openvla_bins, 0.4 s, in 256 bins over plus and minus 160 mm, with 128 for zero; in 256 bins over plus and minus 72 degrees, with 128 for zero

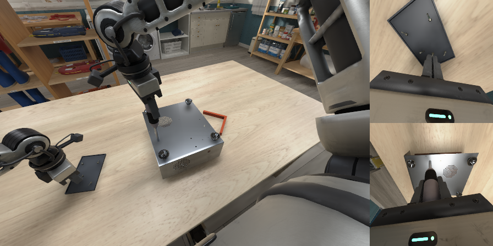R -94 -36 389, 11 65 76, -57 -58 58, 31. L -378 196 463, -1 71 70, 83 40 -39, 2. Base. Head -27 45. Camera 500, 0 -71 -71

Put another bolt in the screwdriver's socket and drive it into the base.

128 128 129 128 128 128 2 128 127 128 128 128 128 0 128 128 128 128 128
